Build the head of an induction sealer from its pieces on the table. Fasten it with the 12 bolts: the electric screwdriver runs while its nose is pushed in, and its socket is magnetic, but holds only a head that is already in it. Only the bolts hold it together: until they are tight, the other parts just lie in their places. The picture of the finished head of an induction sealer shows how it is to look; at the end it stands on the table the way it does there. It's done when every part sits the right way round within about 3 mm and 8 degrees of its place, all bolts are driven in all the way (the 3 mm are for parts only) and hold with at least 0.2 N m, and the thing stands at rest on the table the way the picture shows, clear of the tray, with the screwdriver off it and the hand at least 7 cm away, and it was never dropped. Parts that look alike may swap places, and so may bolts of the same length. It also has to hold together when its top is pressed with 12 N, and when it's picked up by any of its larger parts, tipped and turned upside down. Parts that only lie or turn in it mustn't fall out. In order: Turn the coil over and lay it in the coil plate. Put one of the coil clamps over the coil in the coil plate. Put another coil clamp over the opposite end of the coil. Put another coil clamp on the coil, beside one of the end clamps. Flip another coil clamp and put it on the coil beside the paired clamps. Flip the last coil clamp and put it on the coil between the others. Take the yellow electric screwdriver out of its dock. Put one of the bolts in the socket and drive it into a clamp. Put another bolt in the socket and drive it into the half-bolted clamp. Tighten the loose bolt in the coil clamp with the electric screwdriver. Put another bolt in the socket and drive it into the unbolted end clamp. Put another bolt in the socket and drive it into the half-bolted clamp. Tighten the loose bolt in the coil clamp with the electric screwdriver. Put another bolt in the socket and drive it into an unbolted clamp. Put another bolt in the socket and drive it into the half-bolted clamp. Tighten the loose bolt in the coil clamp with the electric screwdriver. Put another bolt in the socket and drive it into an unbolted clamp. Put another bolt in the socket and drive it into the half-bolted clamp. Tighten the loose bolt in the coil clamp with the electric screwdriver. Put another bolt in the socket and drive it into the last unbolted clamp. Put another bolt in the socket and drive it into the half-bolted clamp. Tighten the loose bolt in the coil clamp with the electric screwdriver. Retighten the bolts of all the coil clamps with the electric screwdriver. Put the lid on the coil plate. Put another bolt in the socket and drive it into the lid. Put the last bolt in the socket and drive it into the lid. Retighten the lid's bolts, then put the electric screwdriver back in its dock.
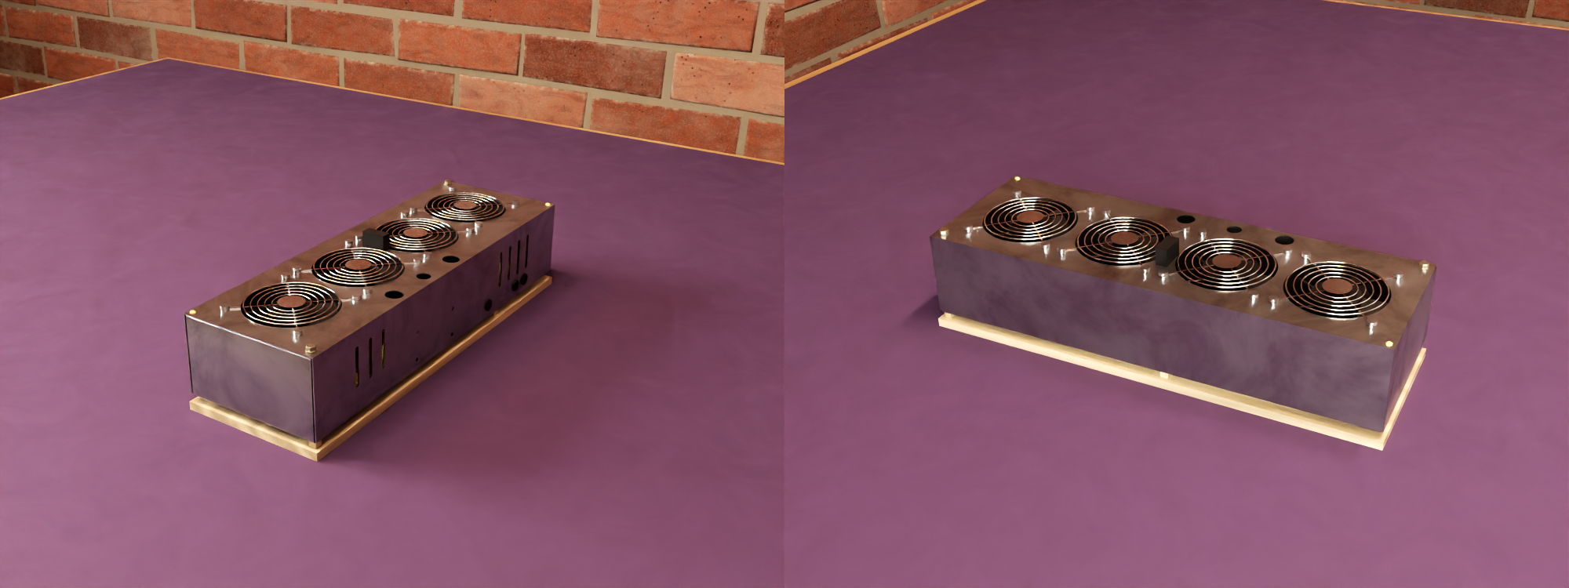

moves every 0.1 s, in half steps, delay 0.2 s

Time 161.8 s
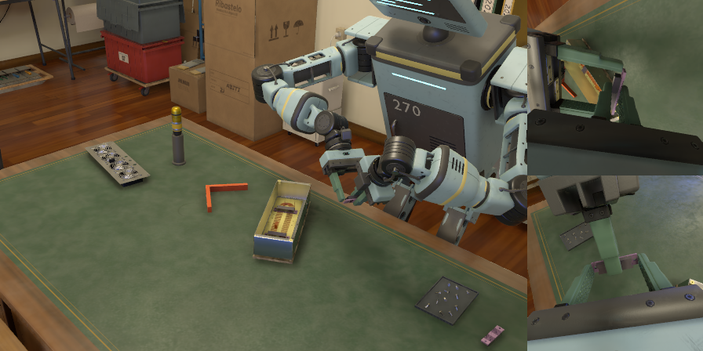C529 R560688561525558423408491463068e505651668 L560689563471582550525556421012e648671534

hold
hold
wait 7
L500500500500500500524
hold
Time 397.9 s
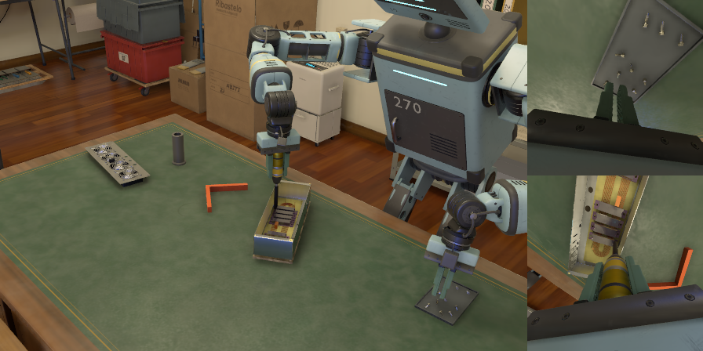C529 R512697608500600501404500471033e500625682 L605723511482596479589507455008e691660530

hold
R500510500
hold
hold
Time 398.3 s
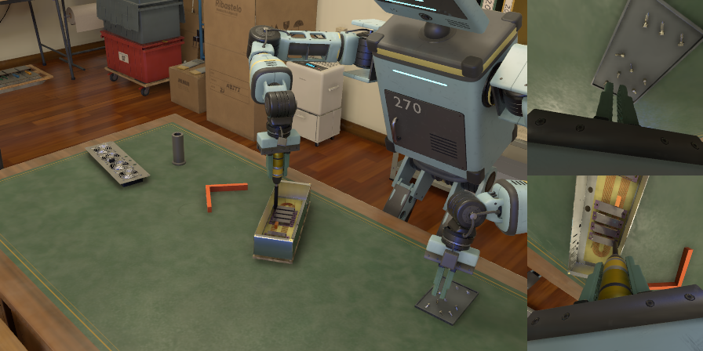C529 R512698608500600501404500471033e500625682 L605723511482596479589507455008e691660530

R498508500
hold
hold
hold
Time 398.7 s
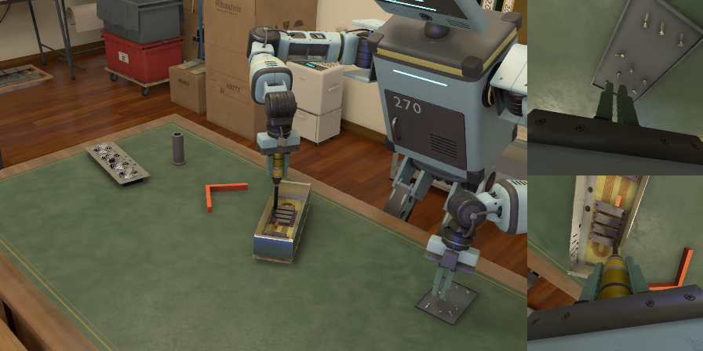C529 R512698608500600501404500471033e500625682 L605723511482596479589507455008e691660530

hold
hold
hold
hold
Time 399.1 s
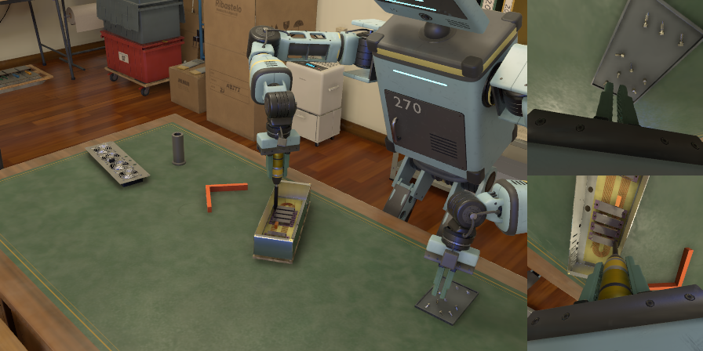C529 R512698608500600501405500470033e500625682 L605723511482596479589507455008e691660530

hold
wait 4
R498502500
R498496500
hold
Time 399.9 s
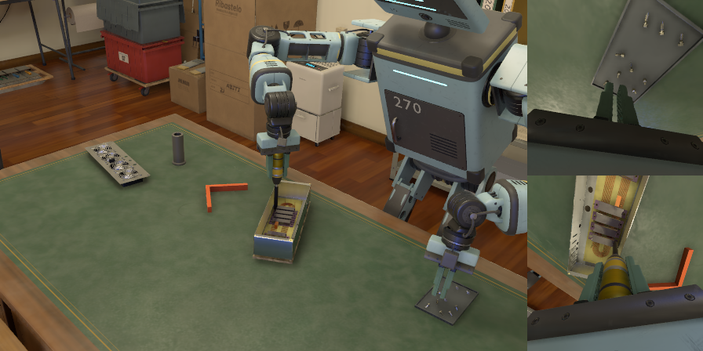C529 R512698608500600501404500471033e500625682 L605723511482596479589507455008e691660530

hold
R500508500
R500514500
hold
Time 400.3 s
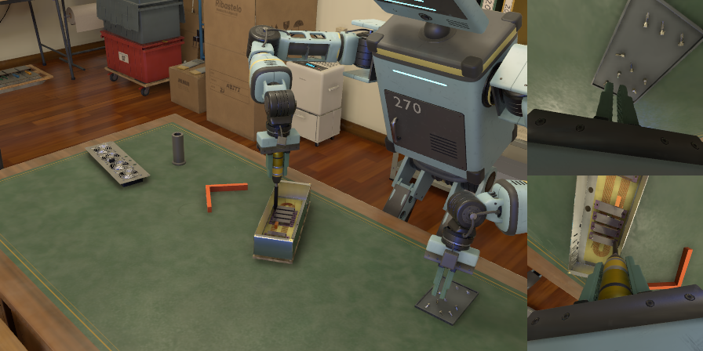C529 R511697608500600501404500471033e500625682 L605723511482596479589507455008e691660530

hold
hold
hold
R500502500
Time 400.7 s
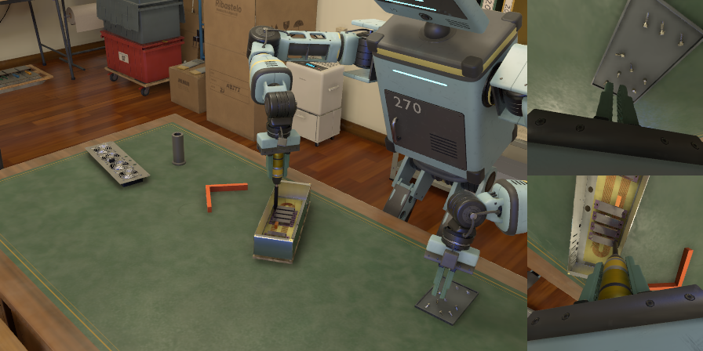C529 R512698608500600501404500470033e500625682 L605723511482596479589507455008e691660530

R500496500
hold
hold
hold
